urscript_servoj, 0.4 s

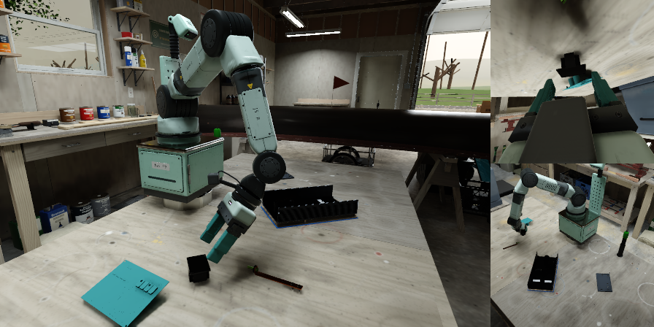R joints 30 57 4 103 -56 50 -23, 319 -339 76, -45 -42 -79, 69 -73 0, 73. Camera 613 -800 418, -40 88 -26, 91 42 1
servoj([0.5253, 1.0023, 0.0686, 1.8048, -0.9715, 0.8649, -0.3937])
rq_move(58)

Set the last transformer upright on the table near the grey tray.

servoj([0.5045, 1.0340, 0.0536, 1.7870, -0.9796, 0.8856, -0.3799])
